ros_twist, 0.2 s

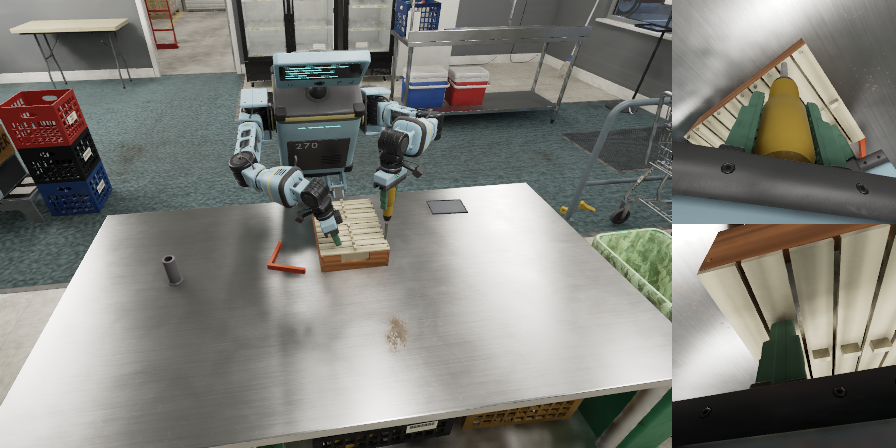R 621 5 852, 1 34 -94, -100 0 -2, 0. L 617 169 991, 0 1 -100, 65 -76 0, 37. Base. Camera 1625 -145 1681, -79 11 -60, 14 99 0

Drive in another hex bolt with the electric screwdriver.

right_twist: {linear: {x: 0.000, y: 0.000, z: 0.000}, angular: {x: 0.00, y: 0.00, z: 0.00}}
right_gripper: {position: 0.000}
left_twist: {linear: {x: 0.003, y: 0.003, z: -0.009}, angular: {x: 0.00, y: 0.00, z: 0.00}}
left_gripper: {position: 0.027}
cmd_vel: {linear: {x: 0.000, y: 0.000}, angular: {z: 0.00}}
